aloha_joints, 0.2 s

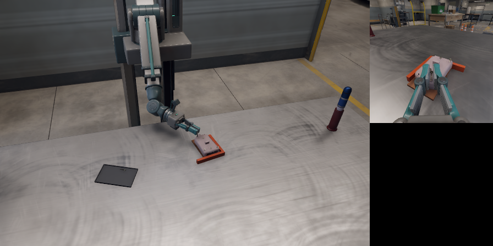R joints 6 53 22 22 114 -51 44, 624 105 69, 76 64 -12, 65 -76 5, 6. Torso joints 670. Base. Camera 1572 -205 888, -76 21 -62, 26 97 1
[0.096, 0.922, 0.022, 0.022, 1.998, -0.888, 0.764, 0.06, 0.670, 0.000, 0.000, 0.000]

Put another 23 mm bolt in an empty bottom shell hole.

[0.092, 0.923, 0.023, 0.022, 1.998, -0.884, 0.764, 0.00, 0.670, 0.000, 0.000, 0.000]
